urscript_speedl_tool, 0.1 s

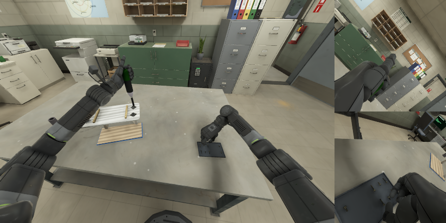R 242 593 389, 1 100 -4, -93 0 -38, 3, tips 18 34 107, 18 60 108, 7 43 74, -10 40 66, -21 39 60. L -157 209 571, 90 -8 43, 44 13 -89, 0, tips 65 -95 80, 21 -43 79, 5 -41 79, -11 -37 77, -29 -45 77. Base. Head 7 38. Camera 1378, 0 65 76, 100 1 0

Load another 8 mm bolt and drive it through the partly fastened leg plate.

speedl(in_tool([0.000, 0.000, 0.000, 0.00, 0.00, 0.00]), a=5) # right
rq_move(248) # right
set_thumb([0.000, 0.000, 0.000]) # right
set_index([0.000, 0.000, 0.000]) # right
set_middle([0.000, 0.000, 0.000]) # right
set_ring([0.000, 0.000, 0.000]) # right
set_little([0.000, 0.000, 0.000]) # right
speedl(in_tool([-0.017, 0.004, 0.006, 0.00, 0.00, 0.00]), a=5) # left
rq_move(254) # left
set_thumb([0.000, 0.000, 0.000]) # left
set_index([0.000, 0.000, 0.000]) # left
set_middle([0.000, 0.000, 0.000]) # left
set_ring([0.000, 0.000, 0.000]) # left
set_little([0.000, 0.000, 0.000]) # left
set_base([0.000, 0.000, 0.00])
set_head([0.00, 0.00])
